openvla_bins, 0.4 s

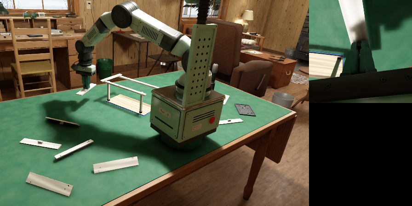R -380 -94 1349, -8 90 43, -97 -17 18, 7. Camera 1392, 8 -90 -42

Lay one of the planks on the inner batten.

156 65 152 126 153 140 0
